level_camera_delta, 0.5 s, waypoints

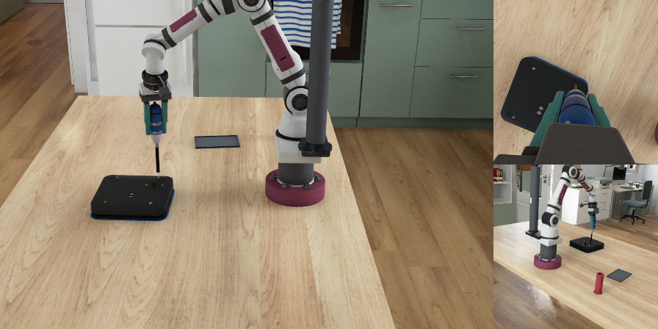R -245 707 1820, -4 99 13, 95 0 31, 33. Camera 893, 0 41 91, 100 -1 0

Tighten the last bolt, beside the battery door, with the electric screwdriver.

R501505494500500500467
